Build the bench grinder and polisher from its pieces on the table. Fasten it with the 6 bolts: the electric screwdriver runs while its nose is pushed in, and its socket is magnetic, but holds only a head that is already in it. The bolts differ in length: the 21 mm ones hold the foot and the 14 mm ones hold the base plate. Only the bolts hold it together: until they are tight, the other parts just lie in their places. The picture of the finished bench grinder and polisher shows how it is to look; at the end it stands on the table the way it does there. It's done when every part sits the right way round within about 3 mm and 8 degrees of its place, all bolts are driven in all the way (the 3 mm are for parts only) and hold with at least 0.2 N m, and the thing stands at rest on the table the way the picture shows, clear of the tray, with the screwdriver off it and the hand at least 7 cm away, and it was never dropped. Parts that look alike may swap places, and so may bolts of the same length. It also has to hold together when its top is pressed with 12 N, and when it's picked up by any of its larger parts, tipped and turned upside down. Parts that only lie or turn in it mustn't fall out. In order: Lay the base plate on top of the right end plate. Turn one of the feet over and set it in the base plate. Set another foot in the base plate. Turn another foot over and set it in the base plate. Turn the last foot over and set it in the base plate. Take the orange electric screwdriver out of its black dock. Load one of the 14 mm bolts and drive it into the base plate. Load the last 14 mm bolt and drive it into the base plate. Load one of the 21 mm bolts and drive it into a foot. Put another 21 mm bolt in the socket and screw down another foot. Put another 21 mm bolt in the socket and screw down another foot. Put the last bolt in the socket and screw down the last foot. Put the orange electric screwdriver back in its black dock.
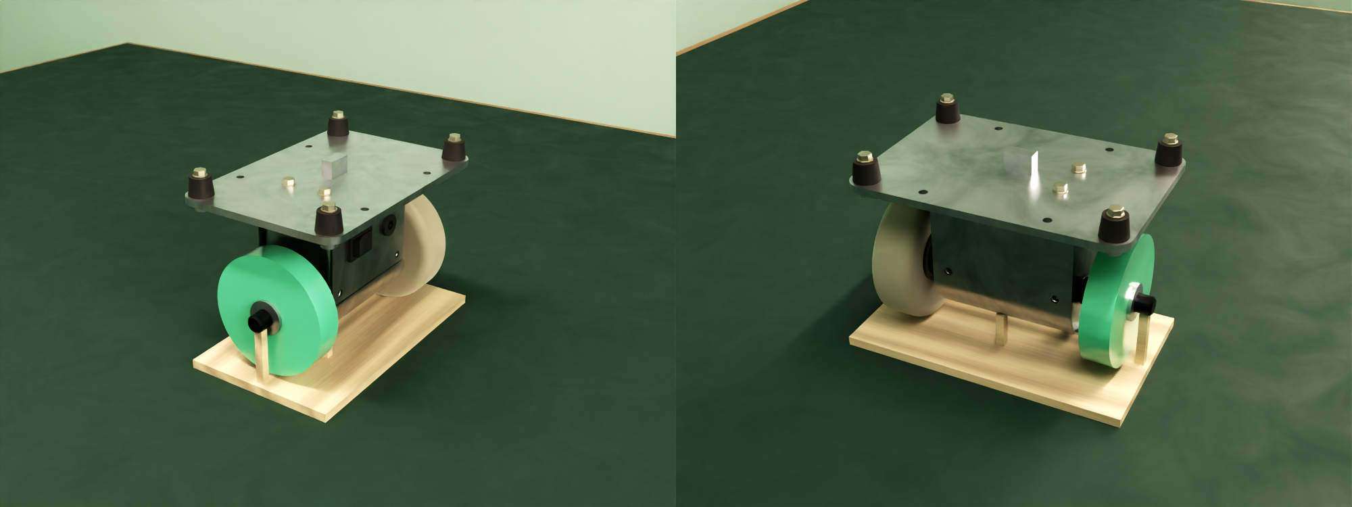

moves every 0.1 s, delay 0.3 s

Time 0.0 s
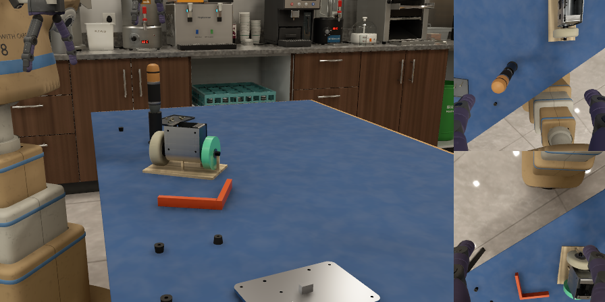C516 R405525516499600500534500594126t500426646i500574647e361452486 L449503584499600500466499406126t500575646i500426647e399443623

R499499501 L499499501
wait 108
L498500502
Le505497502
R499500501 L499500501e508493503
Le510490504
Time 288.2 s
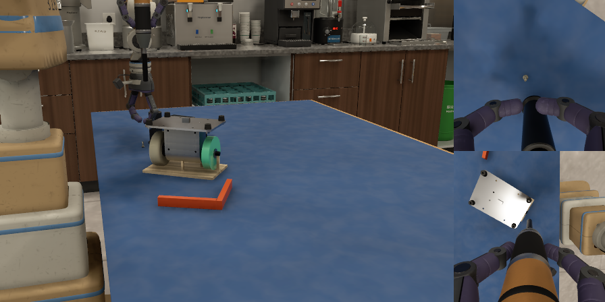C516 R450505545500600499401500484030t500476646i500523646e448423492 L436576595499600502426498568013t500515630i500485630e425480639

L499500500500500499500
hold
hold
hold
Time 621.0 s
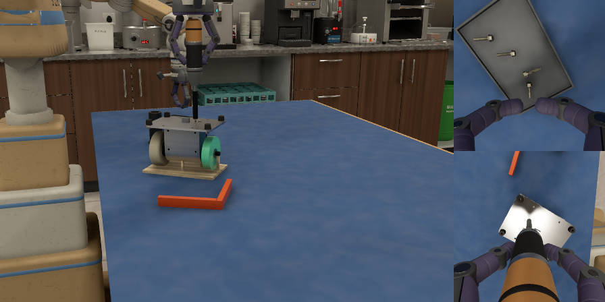C516 R480525534500600499401499484029t500477646i500523646e442437499 L455583690501600502448499585012t500514630i500486631e409485690

hold
hold
hold
hold
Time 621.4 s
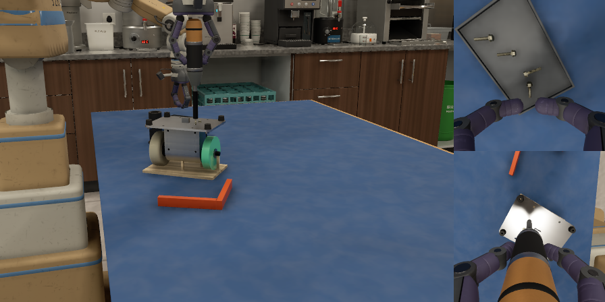C516 R480525534500600499401500484029t500477646i500523646e444444497 L455583690501600502448499585012t500514630i500486631e409485690

hold
hold
R498499500e501497504
hold
R498500500e500496505
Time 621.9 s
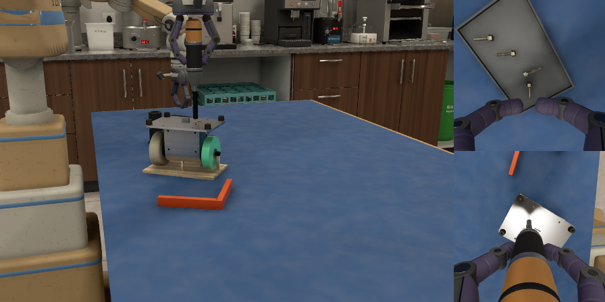C516 R480525534500600499401499484029t500477646i500523646e444444497 L455583690501600502448499585012t500514630i500486631e409485690

R498497500e502501503
L498498500
hold
hold
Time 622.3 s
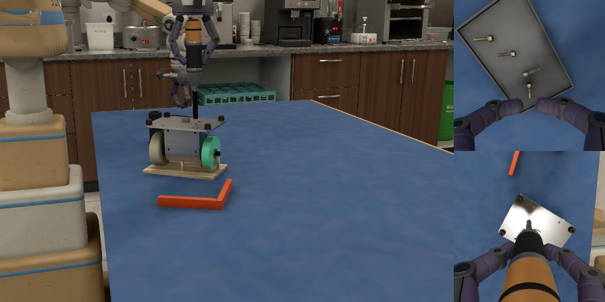C516 R480525534500600499401500484029t500477646i500523646e444443497 L455583690501600502448499585012t500514630i500486631e409485690

hold
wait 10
R498498501501500500500
R498498500
R497498500
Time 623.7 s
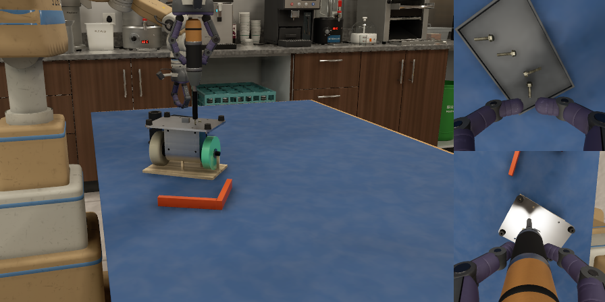C516 R480525534500600499401499484029t500477646i500523646e444444497 L455583690501600502448499585012t500514630i500486631e409484690

R497498501
R497498502
R497498503
R498498504
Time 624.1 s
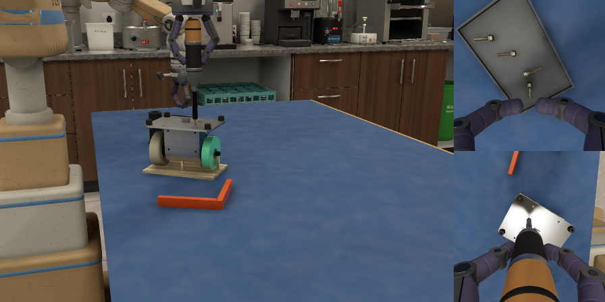C516 R479525534500600500401499484029t500477646i500523646e444444496 L455583690501600502448499585012t500514630i500486631e409484690

R499498504
R500498502
R501498500
hold
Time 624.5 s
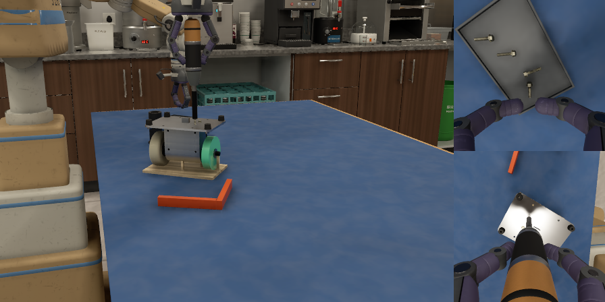C516 R479525535500600499401500484029t500477646i500523646e444444497 L455583690501600502448499585012t500514630i500486631e409484690

R500497499
R500497498
R499498497
R498498497
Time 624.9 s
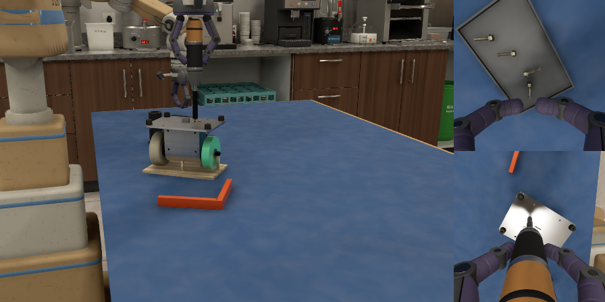C516 R480525535499600500401499484029t500477646i500523646e444444497 L455583690501600502448499585012t500514630i500486631e409484690

R497498497
R496498499
R496498500
R496498502
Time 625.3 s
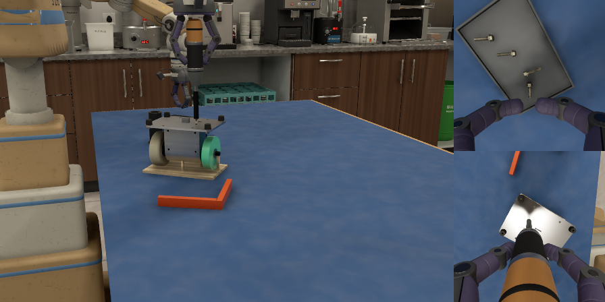C516 R480525534499600500401499484029t500477646i500523646e444444497 L455583690501600502448499585012t500514630i500486631e409484690

R496498503
R497498504
R498497503
R499497502
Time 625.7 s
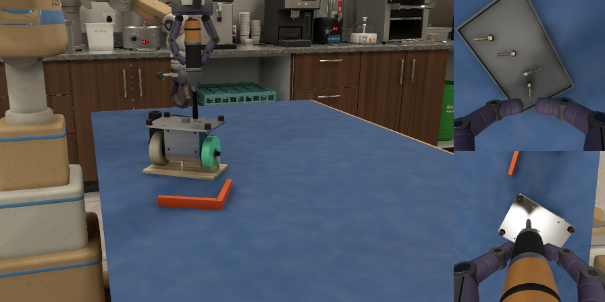C516 R480525533500600500401500485029t500477646i500523646e444444496 L455583690501600502448499585012t500514630i500486631e409484690

R500498502
R500498501
R499498500
R498498499
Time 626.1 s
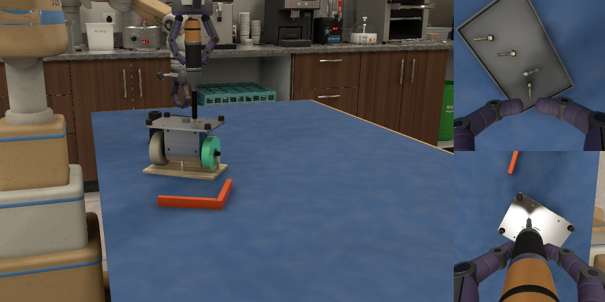C516 R479525534500600500401499484029t500477646i500523646e444444496 L455583690501600502448499585012t500514630i500486631e409484690

hold
hold
R499498500
hold
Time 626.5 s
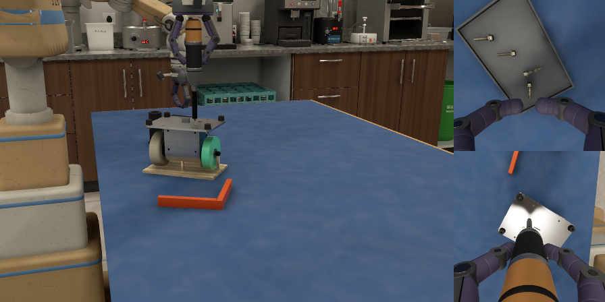C516 R480525534499600500401499484029t500477646i500523646e444444497 L455583690501600502448499585012t500514630i500486631e409484690

Re504509502
hold
hold
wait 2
R498497501
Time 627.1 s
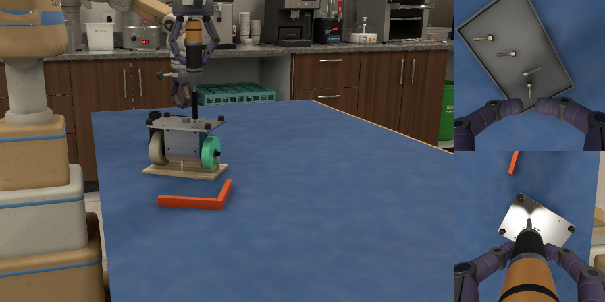C516 R480526534499600500401499484029t500477646i500523646e445446496 L455583690501600502448499585012t500514630i500486631e409485690

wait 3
R498498500e501497504
R498499501
Re501495505
R498498501
R498498501e500495504
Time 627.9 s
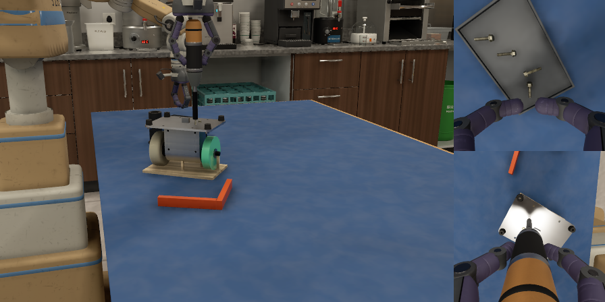C516 R480526534499600500401499484029t500477646i500523646e445446496 L455583690501600502448499585012t500514630i500486631e409485690

hold
Re500495505
R498497501
R497498501e500495505
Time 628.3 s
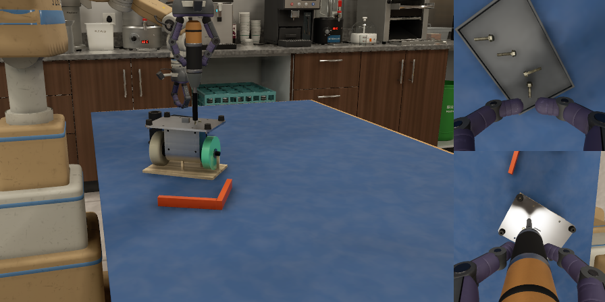C516 R480526534499600500401499484029t500477646i500523646e444444497 L455583690501600502448499585012t500514630i500486631e409484690

hold
R498499500
Re501497504
hold
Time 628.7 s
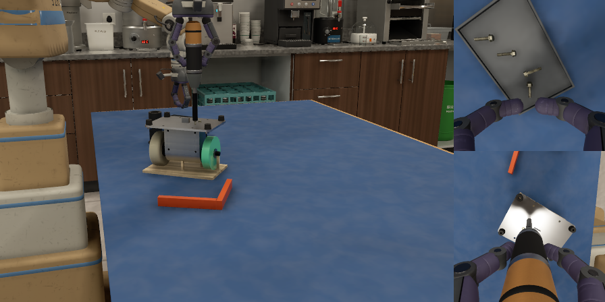C516 R480526534499600500401499484029t500477646i500523646e444442497 L455583690501600502448499585012t500514630i500486631e409485690

R499498500
R498499500
R499499500
R499499501
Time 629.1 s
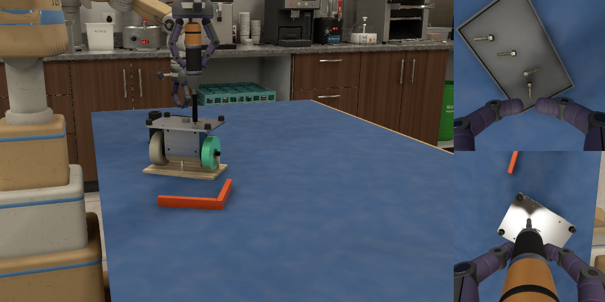C516 R480527534499600500401499484029t500477646i500523646e443441497 L455583690501600502448499585012t500514630i500486631e409484690

hold
R498497500
R498497500
hold
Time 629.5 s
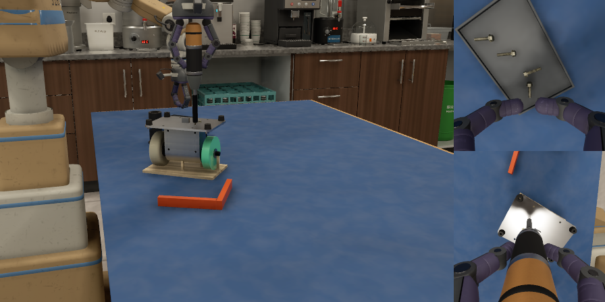C516 R480527534500600500401499484029t500477646i500523646e444442497 L455583690501600502448499585012t500514630i500486631e409484690

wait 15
R498499501
R498500501
R498502500
hold
hold
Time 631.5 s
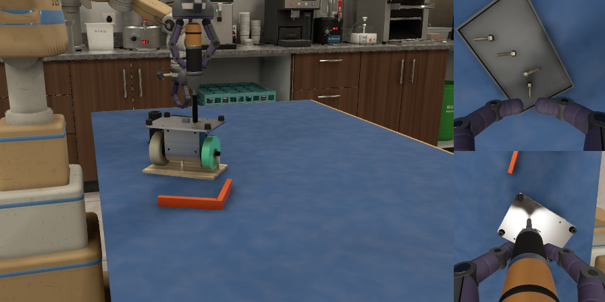C516 R480527534500600500401499484029t500477646i500523646e444442497 L455583690501600502448499585012t500514630i500486631e409484690

hold
R499501500
hold
hold
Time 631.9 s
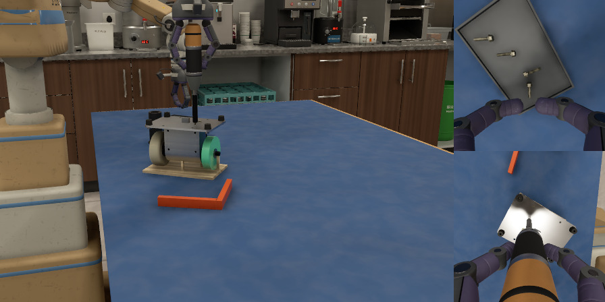C516 R480528534500600500401500484029t500477646i500523646e444442497 L455583690501600502448499585012t500514630i500486631e409485690

hold
R498501500
hold
R498501500
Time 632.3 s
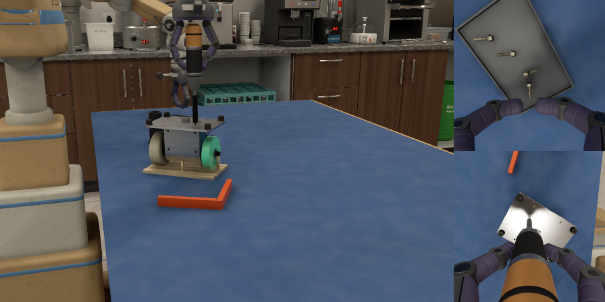C516 R480528534500600500401500484029t500477646i500523646e444442498 L455583690501600502448499585012t500514630i500486631e409485690

hold
hold
R498501500
hold
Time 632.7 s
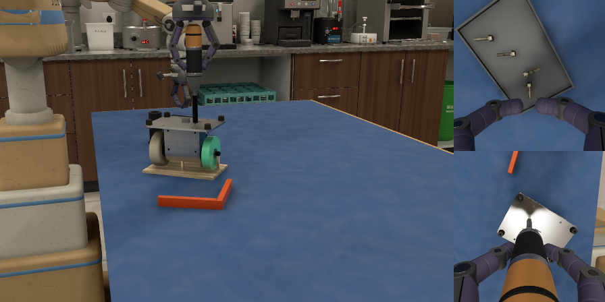C516 R480528534500600500401500484029t500477646i500523646e444442497 L455583690501600502448499585012t500514630i500486631e409485690

hold
R498501500
hold
hold
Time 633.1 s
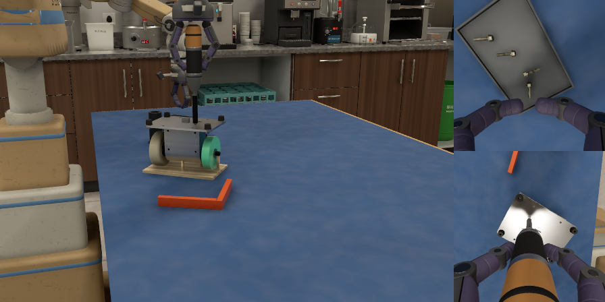C516 R480528534500600500401500484029t500477646i500523646e444442497 L455583690501600502448499585012t500514630i500486631e409485690

R498501500
hold
R499501500
hold
